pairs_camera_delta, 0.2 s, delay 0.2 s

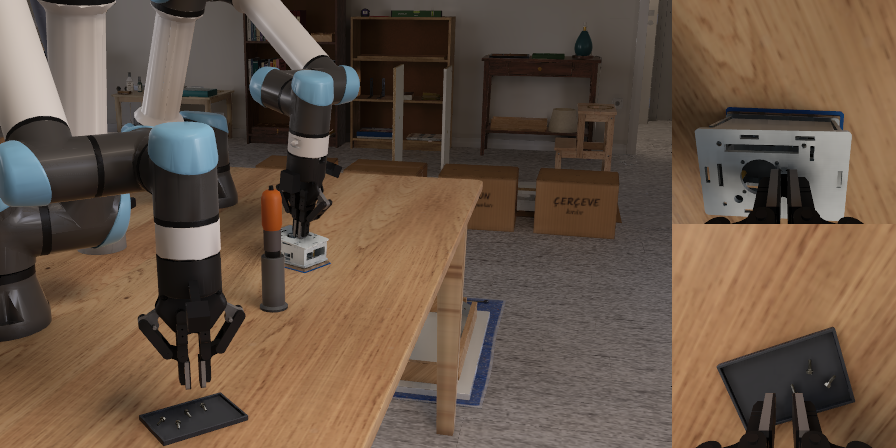R -174 175 1047, 0 96 28, -97 7 -25, 12. L -68 2 1659, -10 92 39, 76 32 -56, 4. Camera 524, 0 -96 -27

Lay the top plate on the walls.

R: position x=+0 y=+0 z=+0 | L: position x=-1 y=+0 z=+3 rotation rx=-0.4 ry=+0.0 rz=+0.1 grip=-4
